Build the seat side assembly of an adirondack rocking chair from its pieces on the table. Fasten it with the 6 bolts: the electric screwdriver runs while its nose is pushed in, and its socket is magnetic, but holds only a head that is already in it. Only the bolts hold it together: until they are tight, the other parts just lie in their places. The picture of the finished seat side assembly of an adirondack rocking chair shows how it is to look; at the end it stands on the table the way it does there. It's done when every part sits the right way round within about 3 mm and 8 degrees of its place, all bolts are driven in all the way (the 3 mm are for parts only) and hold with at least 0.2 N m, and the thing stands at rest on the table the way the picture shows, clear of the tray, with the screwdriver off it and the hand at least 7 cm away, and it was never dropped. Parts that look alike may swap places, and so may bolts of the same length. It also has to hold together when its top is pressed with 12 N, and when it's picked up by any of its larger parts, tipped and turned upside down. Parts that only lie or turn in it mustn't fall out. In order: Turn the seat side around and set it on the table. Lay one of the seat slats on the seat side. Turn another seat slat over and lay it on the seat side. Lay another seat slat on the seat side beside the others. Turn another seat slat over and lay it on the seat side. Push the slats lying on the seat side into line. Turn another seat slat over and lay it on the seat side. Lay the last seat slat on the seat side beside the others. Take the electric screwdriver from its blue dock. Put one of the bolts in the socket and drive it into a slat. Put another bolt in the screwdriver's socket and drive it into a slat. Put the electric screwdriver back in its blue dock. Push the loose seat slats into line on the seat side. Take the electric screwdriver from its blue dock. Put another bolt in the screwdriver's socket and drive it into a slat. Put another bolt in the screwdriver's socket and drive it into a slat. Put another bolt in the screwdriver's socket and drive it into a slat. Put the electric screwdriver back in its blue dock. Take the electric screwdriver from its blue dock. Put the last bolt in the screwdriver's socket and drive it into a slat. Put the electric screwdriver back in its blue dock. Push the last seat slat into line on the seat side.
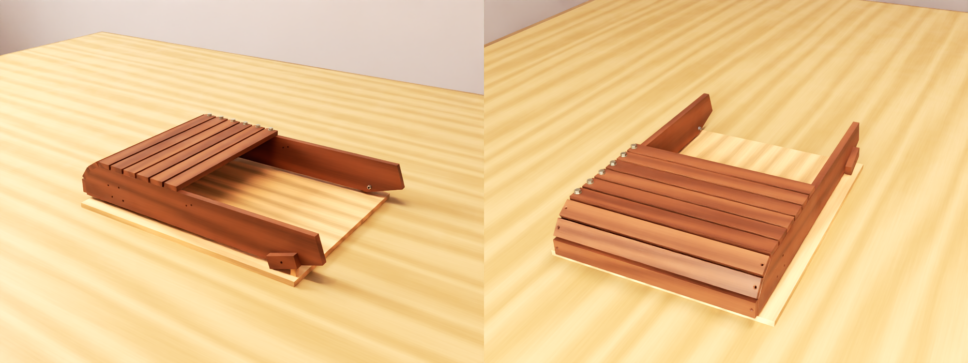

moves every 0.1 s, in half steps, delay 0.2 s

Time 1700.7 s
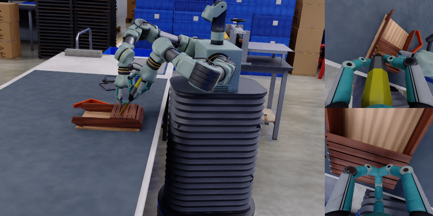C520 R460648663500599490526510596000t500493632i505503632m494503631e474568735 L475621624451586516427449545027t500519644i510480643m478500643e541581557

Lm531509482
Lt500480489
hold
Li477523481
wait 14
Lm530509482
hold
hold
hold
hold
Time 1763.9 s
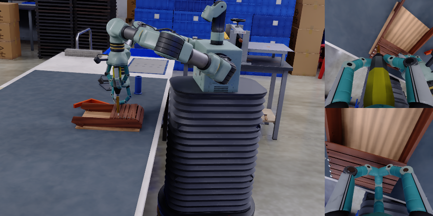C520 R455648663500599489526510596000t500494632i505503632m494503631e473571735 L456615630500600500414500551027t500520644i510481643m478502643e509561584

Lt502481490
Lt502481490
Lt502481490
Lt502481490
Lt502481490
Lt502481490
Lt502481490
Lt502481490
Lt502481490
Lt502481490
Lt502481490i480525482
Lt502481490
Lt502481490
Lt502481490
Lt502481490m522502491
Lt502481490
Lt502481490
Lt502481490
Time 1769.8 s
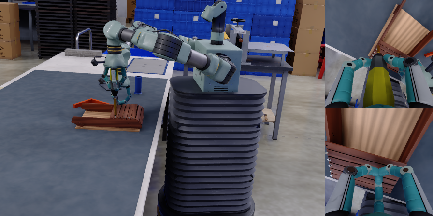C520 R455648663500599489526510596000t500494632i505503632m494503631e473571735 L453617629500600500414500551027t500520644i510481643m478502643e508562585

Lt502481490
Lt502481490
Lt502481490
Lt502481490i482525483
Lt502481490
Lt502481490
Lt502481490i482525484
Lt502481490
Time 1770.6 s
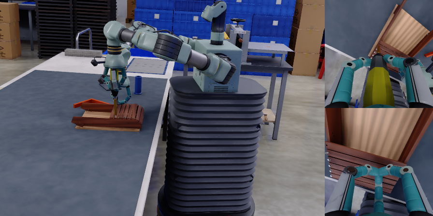C520 R455648663500599489526510596000t500494632i505503632m494503631e473571735 L453617629500600500414500551027t500520644i510481643m478502643e508562585

Lt502481490
Lt502481490
L501492504t502481490
L503488503t502481490
L503482503t502481490m521501491
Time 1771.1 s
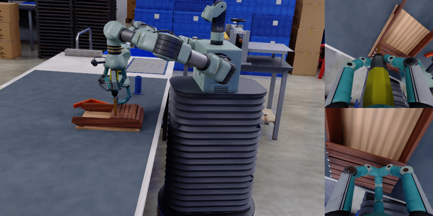C520 R455648663500599489526510596000t500494632i505503632m494503631e473571735 L453617629500600500414500551027t500520644i511481643m478501644e508562585

L505480503t502481490
L508480504t502481490
L508484504t502481490
L508488504t502481490
Lt502481490
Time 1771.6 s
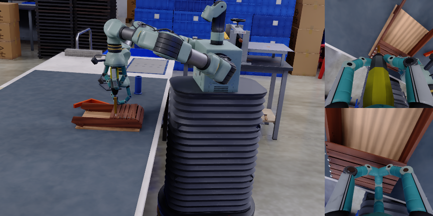C520 R455648663500599489526510596000t500494632i505503632m494503631e473571735 L454615629500600500414500551027t500520644i511481643m478501644e508561585

Lt502481490
Lt502481490
Lt502481490i481524483
Lt502481490
Lt502481490
Lt502481490
Lt502481490
Lt502481490
Lt502481490
Lt502481490
Lt502481490
Lt502481490
Lt502481490
Lt502481490
Lt502481490
Lt502481490
Lt502481490
Lt502481490
Lt502481490
Lt502481490
Lt502481490m521502491
Lt502481490
Lt502481490
Lt502481490
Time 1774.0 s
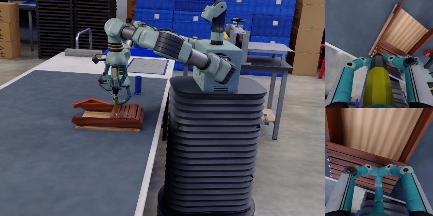C520 R455648663500599489526510596000t500494632i505503632m494503631e473571735 L454615629500600500414500551027t500520644i511481643m478502644e509561585

Lt502481490
Lt502481490
Lt502481490
Lt502481490
Lt502481490
Lt502481490
Lt502481490
Lt502481490
Lt502481490i480523483
Lt502481490
Lt502481490
Lt502481490i480524483
Lt502481490
Lt502481490
Lt502481490
Lt502481490
Lt502481490
Lt502481490
Lt502481490
Lt502481490
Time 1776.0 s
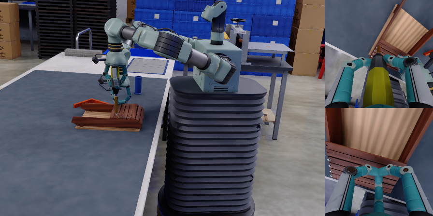C520 R455648663500599489526510596000t500494632i505503632m494503631e473571735 L454615629500600500414500551027t500520644i510481643m478502644e509561585

Lt502481490
Lt502481490
Lt502481490
Lt502481490
Lt502481490
Lt502481490
Lt502481490
Lt502481490
Lt502481490
Lt502481490
Lt502481490
Lt502481490
Lt502481490
Lt502481490i480523483
Lt502481490
Lt502481490
Lt502481490
Lt502481490
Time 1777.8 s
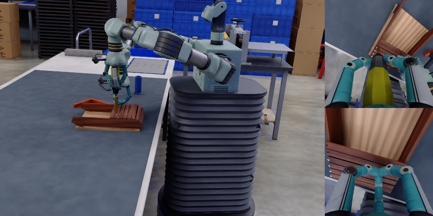C520 R455648663500599489526510596000t500494632i505503632m494503631e473571735 L454615629500600500414500551027t500520644i510481643m478502644e509561585

Lt502481490
Lt502481490
Lt502481490
Lt502481490
Lt502481490
Lt502481490
Lt502481490
Lt502481490
Lt502481490
Lt502481490
Lt502481490
L501496502t502481490
L501498502t502481490
L498502501t502481490
L497506503t502481490
L496506501t502481490
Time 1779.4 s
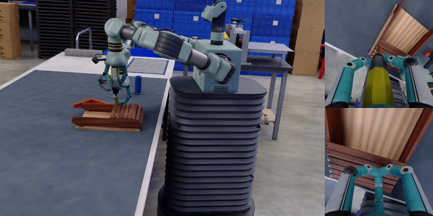C520 R455648663500599489526510596000t500494632i505503632m494503631e473571735 L454615629500600500414500551027t500520644i510481643m478502644e508561585

L497506503t502481490
L498502501t502481490
L501500502t502481490
L501498502t502481490
L503498503t502481490
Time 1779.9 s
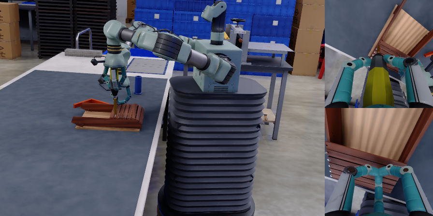C520 R455648663500599489526510596000t500494632i505503632m494503631e473571735 L453617629500600500414500551027t500520644i510481643m478502644e508562585

L503498503t502481490
L503500503t502481490
L501500502t502481490
L501494502t502481490
Lt502481490
Lt502481490i480524483
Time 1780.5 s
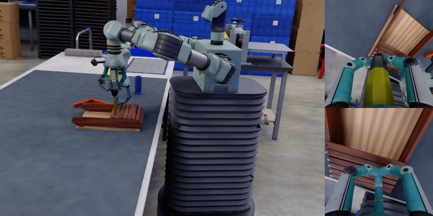C520 R455648663500599489526510596000t500494632i505503632m494503631e473571735 L453617629500600500414500551027t500520644i510481643m478502644e508562585

Lt502481490i480524482
Lt502481490
Lt502481490i480524483
Lt502481490
L501496502t502481490
L501498502t502481490
Lt502481490
Lt502481490
Lt502481490
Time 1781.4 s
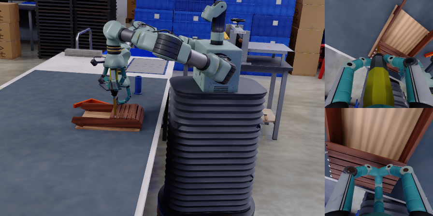C520 R455648663500599489526510596000t500494632i505503632m494503631e473571735 L453617629500600500414500551027t500520644i510481643m478502644e508562585

Lt502481490
Lt502481490
Lt502481490
Lt502481490i481524483
Lt502481490
Lt502481490
Lt502481490i480524483
L503494503t502481490
L503492503t502481490
L505486503t502481490
L507480505t502481490
L508478507t502481490
L508480507t502481490
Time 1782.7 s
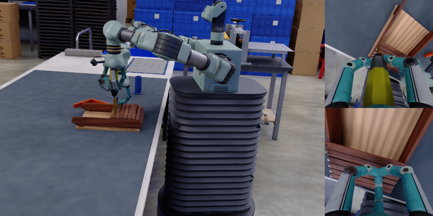C520 R455648663500599489526510596000t500494632i505503632m494503631e473571735 L453617629501600500414500551027t500520644i510481643m478502644e508562585

L507486505t502481490
Lt502481490
Lt502481490
Lt502481490
Lt502481490
Lt502481490
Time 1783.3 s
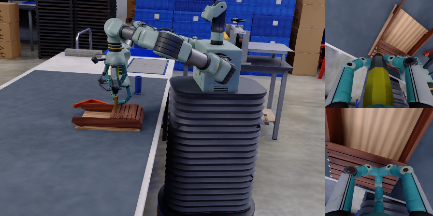C520 R455648663500599489526510596000t500494632i505503632m494503631e473571735 L454615629500600500414500551027t500520644i510481643m478502644e508561585

Lt502481490
Lt502481490
Lt502481490
Lt502481490
Lt502481490
Lt502481490
Lt502481490
Lt502481490
Lt502481490
Lt502481490
Lt502481490
Lt502481490
Lt502481490
Lt502481490
Lt502481490
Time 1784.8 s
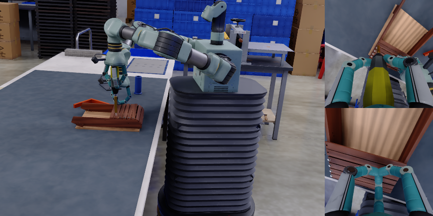C520 R455648663500599489526510596000t500494632i505503632m494503631e473571735 L454615629500600500414500551027t500520644i510481643m478502644e508561585

Lt502481490
Lt502481490
Lt502481490
Lt502481490
Lt502481490
Lt502481490
Lt502481490
Lt502481490
Lt502481490
Lt502481490
Lt502481490
Lt502481490
Lt502481490
Lt502481490
Lt502481490
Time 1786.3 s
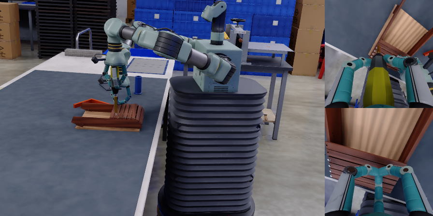C520 R455648663500599489526510596000t500494632i505503632m494503631e473571735 L454615629500600500414500551027t500520644i510481643m478502644e508561585

Lt502481490
Lt502481490
Lt502481490
Lt502481490
Lt502481490
Lt502481490
Lt502481490
Lt502481490
Lt502481490m521501491
Lt502481490
Lt502481490
Lt502481490
Lt502481490
Lt502481490
Lt502481490
Lt502481490
Lt502481490
Lt502481490
Lt502481490
Lt502481490
Lt502481490
Lt502481490
Lt502481490
Lt502481490
Lt502481490
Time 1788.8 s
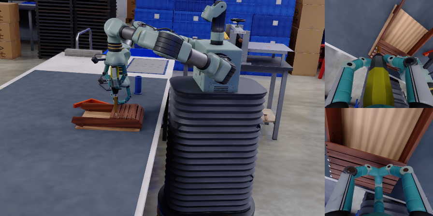C520 R455648663500599489526510596000t500494632i505503632m494503631e473571735 L454615629500600500414500551027t500520644i510481643m478501644e508561585

Lt502481490
Lt502481490
Lt502481490
Lt502481490
Lt502481490
Lt502481490
Lt502481490
Lt502481490
Lt502481490
Lt502481490
Lt502481490
Lt502481490
Lt502481490
L503496503t502481490
L501500502t502481490
L498504501t502481490
L497506500t502481490
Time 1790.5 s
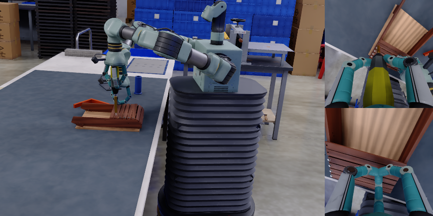C520 R455648663500599489526510596000t500494632i505503632m494503631e473571735 L454615629500600500414500551027t500520644i510481643m478501644e508561585

L498506501t502481490
L500504503t502481490
Lt502481490
L501500502t502481490
Lt502481490
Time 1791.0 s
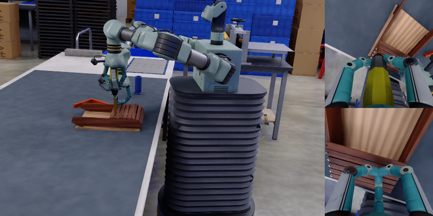C520 R455648663500599489526510596000t500494632i505503632m494503631e473571735 L453617629500600500414500551027t500520644i510481643m478501644e508562585

Lt502481490
L504496502t502481490
L504498502t502481490
Lt502481490
L504500502t502481490
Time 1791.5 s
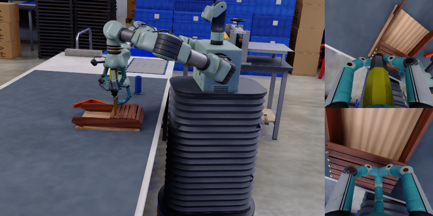C520 R455648663500599489526510596000t500494632i505503632m494503631e473571735 L453617629500600500414500551027t500520644i510481643m478501644e508562585

L503494503t502481490
L501494502t502481490i481524483
Lt502481490
Lt502481490i480524483
Lt502481490
Lt502481490
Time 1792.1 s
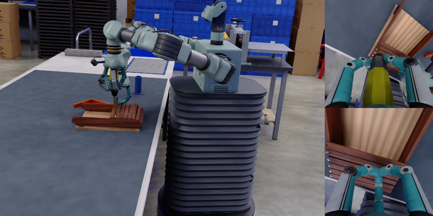C520 R455648663500599489526510596000t500494632i505503632m494503631e473571735 L453617629500600500414500551027t500520644i510481643m478501644e508562585

Lt502481490
L504496502t502481490
Lt502481490
Lt502481490
Lt502481490
Lt502481490
Lt502481490
Lt502481490
Lt502481490
Lt502481490
Lt502481490
Lt502481490
Lt502481490
L503494503t502481490
L503492503t502481490
L503486503t502481490
L504482505t502481490
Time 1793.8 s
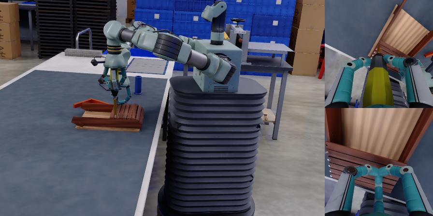C520 R455648663500599489526510596000t500494632i505503632m494503631e473571735 L453617629500600500414500551027t500520644i510481643m478501644e508562585

L507480505t502481490
L507482505t502481490
Lt502481490
L505490503t502481490
Lt502481490
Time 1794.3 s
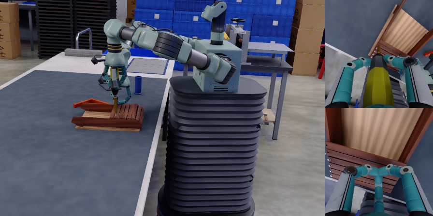C520 R455648663500599489526510596000t500494632i505503632m494503631e473571735 L453615629500600500414500551027t500520644i510481643m478501644e508561585

Lt502481490
Lt502481490
Lt502481490
Lt502481490
Lt502481490
Lt502481490
Lt502481490
Lt502481490
